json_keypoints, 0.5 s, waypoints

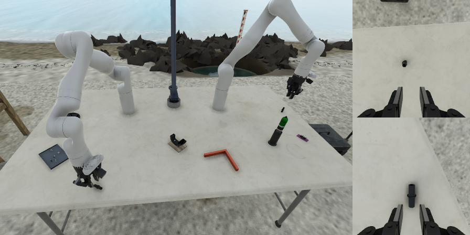R 637 -409 51, 1 1 -100, 88 -47 0, 26. L 164 771 161, 0 -1 -100, 100 -6 0, 27. Camera 1085 -98 741, -78 9 -62, 9 100 2
{"right": {"points": [635.7, -410.2, 170.5, 616.2, -397.9, 50.5, 656.8, -419.7, 50.5]}, "left": {"points": [164.2, 771.8, 281.0, 187.5, 769.7, 161.1, 141.1, 772.4, 161.0]}}

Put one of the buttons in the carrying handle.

{"right": {"points": [635.6, -410.6, 170.6, 616.1, -398.2, 50.6, 656.7, -420.0, 50.6]}, "left": {"points": [146.7, 787.9, 192.4, 170.1, 790.0, 72.4, 123.7, 786.6, 72.3]}}
